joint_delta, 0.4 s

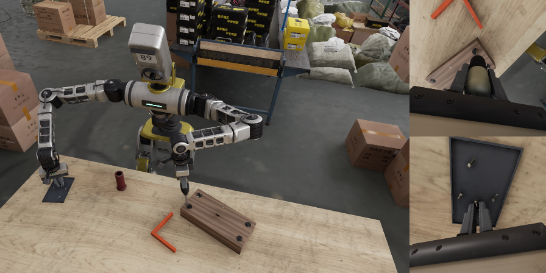R joints 70 72 -95 98 -100 71 -6, 381 -400 16, -6 -3 -100, 55 -83 -1, 7. L joints 112 51 -106 116 -79 91 -9, 384 217 228, -2 10 -99, -95 -32 -1, 36. Torso joints 388. Base. Camera 1074 385 1077, -75 -11 -65, -20 98 7

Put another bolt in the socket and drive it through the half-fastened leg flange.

R500499500499500500500493 L505359466447506544570490 T498 B500500500
